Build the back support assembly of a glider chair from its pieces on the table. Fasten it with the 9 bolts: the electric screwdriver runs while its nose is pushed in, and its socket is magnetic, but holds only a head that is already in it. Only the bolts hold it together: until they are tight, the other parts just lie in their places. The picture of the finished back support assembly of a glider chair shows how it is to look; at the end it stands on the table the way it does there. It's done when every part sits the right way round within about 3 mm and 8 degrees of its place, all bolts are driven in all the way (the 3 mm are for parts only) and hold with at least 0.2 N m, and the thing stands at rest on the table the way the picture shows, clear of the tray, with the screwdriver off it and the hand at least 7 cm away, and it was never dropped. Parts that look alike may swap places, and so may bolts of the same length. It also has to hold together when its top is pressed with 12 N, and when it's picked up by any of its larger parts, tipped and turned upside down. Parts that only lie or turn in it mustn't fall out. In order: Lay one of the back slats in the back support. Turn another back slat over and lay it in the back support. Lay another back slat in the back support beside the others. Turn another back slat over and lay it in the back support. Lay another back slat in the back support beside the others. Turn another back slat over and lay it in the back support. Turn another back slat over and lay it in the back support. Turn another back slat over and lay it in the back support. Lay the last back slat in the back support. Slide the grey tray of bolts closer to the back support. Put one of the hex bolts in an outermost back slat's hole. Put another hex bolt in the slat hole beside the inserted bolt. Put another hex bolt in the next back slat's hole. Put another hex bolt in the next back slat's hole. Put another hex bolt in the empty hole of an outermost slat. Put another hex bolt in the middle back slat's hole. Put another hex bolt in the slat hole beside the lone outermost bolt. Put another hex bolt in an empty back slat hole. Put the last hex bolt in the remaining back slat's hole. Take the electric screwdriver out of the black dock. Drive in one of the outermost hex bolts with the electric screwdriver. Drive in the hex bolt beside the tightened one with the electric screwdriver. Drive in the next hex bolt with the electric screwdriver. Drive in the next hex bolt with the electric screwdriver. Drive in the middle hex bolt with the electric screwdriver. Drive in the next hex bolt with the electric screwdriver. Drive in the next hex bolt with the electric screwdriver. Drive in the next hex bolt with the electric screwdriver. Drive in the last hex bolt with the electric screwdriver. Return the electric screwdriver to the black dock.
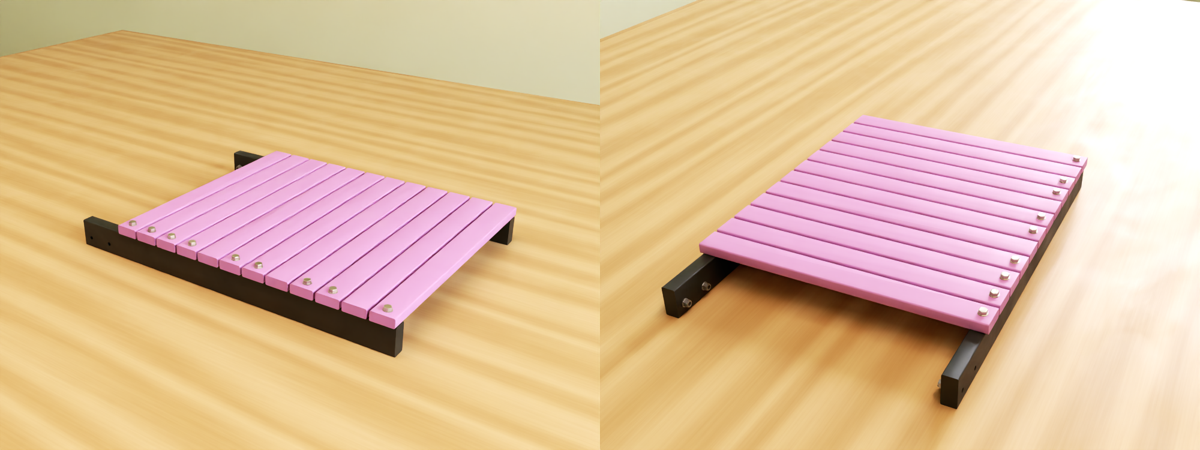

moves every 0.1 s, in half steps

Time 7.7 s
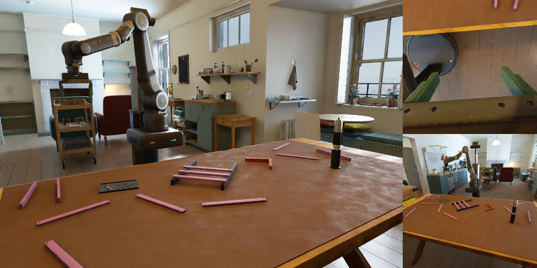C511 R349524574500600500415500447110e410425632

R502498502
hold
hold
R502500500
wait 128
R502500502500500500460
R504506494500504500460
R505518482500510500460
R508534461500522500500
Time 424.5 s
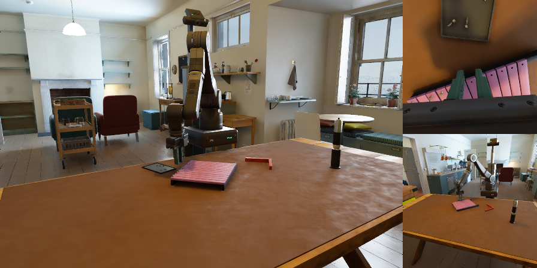C511 R467594554507599507552490585019e492457590

R474502530475532447500
R474502528469534452500
R474502526465538456500
R469502524462542460500
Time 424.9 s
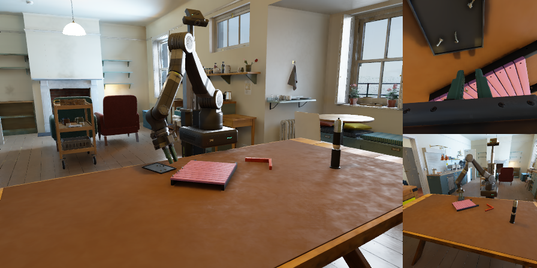C511 R461595560539590478569487571019e471457597

R467502522460544466500
R465500520458546474500
R465500518459550480500
R463502518463554486500
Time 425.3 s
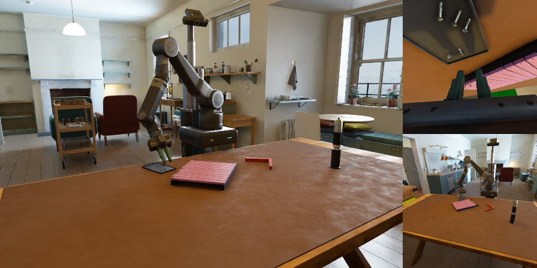C511 R453596564538570440588492546019e451461608

R465504518468554494500
R469506516474552500500
R477508513482544503500
R485510509490534507500
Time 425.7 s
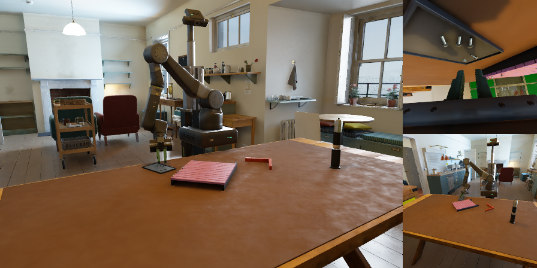C511 R447597566516559421598497517019e437467616

R492506504494522506500
R496504502498514504500
hold
hold
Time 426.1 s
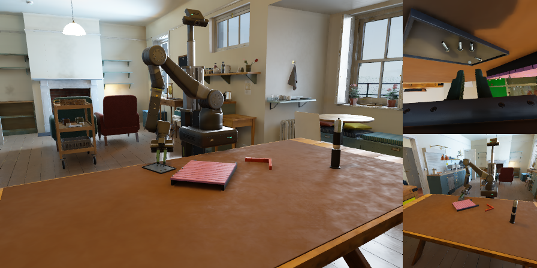C511 R446598567504558419600500505019e435470616

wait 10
R502502498500500500494
R503506490
R503510482
R503512478500498500504
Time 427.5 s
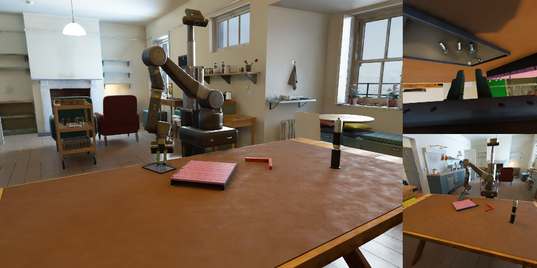C511 R446599565504558419600500505019e435471614

R505512478
R503512482
R501512488
R502510492
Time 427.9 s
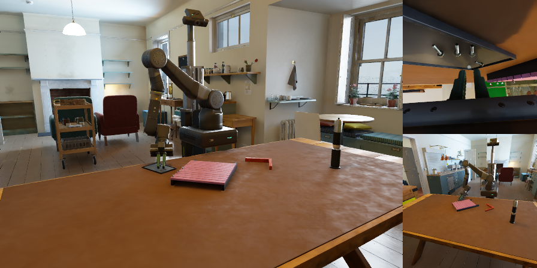C511 R446602561505558419600500506013e436474611

R502508496
R502506498
R500506498
hold
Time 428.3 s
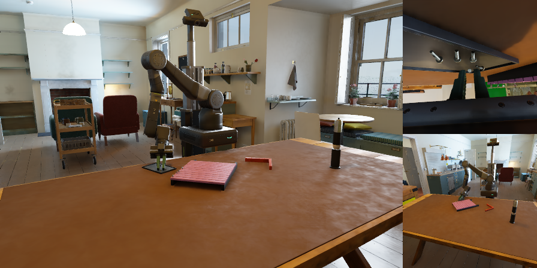C511 R446604560505558419600500506013e435475610

R502502500
R504500500500500502496
hold
hold
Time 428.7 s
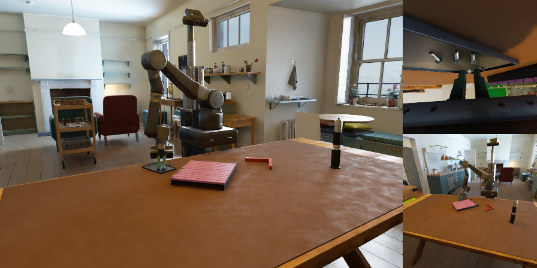C511 R446604560505558419600501506013e435476610

R500500500500500500505
hold
hold
R502500502500500500492
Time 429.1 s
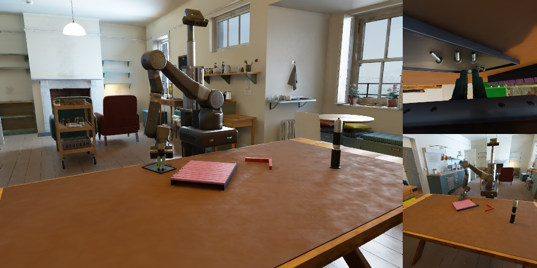C511 R446604560505558419600501506008e435476610

hold
hold
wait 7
R504492500
R506476500498498502500
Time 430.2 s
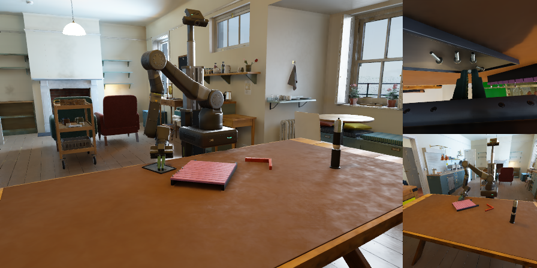C511 R446603560505558419600501506006e436475610

R508464502497488512500
R510460503498474526500
R516462505500462536500
R520464507501454542500
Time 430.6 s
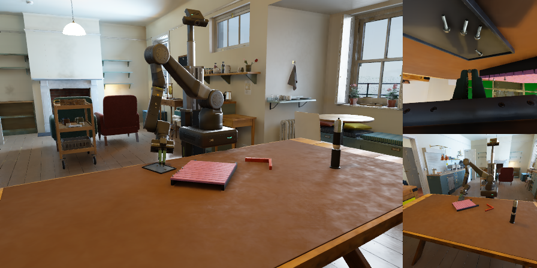C511 R448596560509558419596517523006e440467612

R524468507501450544500
R526472506501448546500
R527476508499446546500
R527480510499446544500
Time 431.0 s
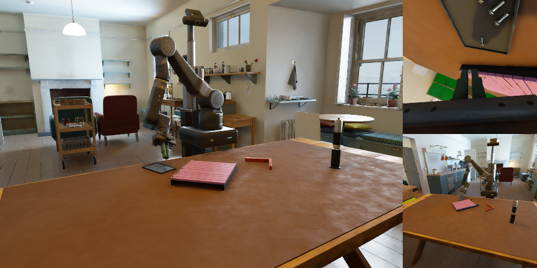C511 R453590562519563424569546556006e448458614

R529484510499446542500
R529486510499446542500
R527486512499446542500
R529486512499444542500
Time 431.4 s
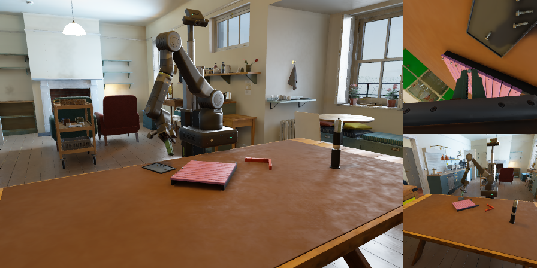C511 R459586564527569433524562574006e455452614

R529488512497444542500
R527492512496444540500
R527494512496442538500
R527494512496442536500
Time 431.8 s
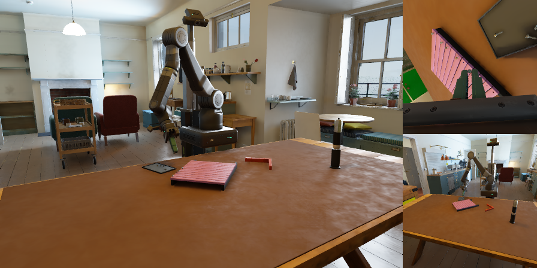C511 R464584567532576444473564572006e464448614

R527496512496442536500
R527496512496440536500
R525496513496440534500
R525498513496440532500
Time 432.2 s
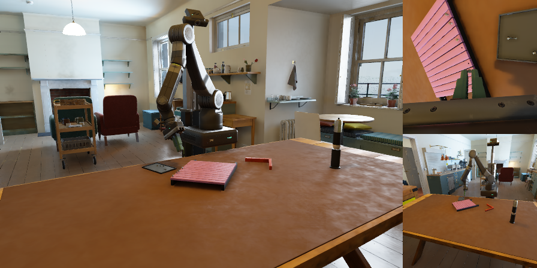C511 R470584569533583456430553547006e472444613

R523500513496440532500
R523502513496438530500
R523502513496436528500
R523502513496436528500
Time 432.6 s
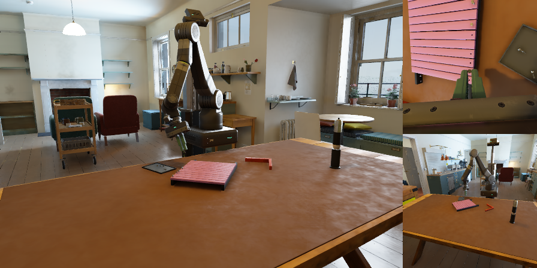C511 R474584572531589468407535507006e479442611

R523504513496438528500
R521504511496438526500
R519504511497436524500
R519506513497434522500
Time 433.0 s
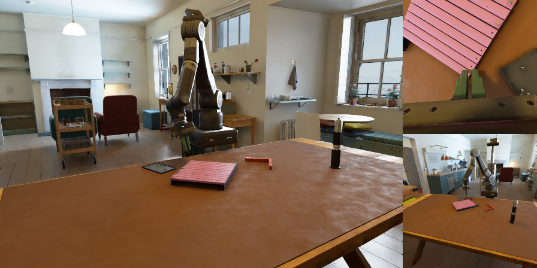C511 R478585574526594479409516461006e486441609

R519508511497434522500
R517510509499434522500
R515510509499436520500
R515510509499438518500
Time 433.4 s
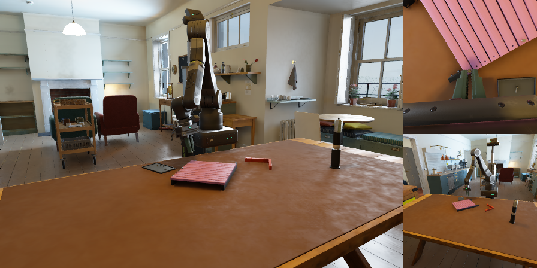C511 R482587575518598489438503422006e493442606

R510512507499444514500
R508512506501454512500
R506514506502468508500
R504516506502482504500
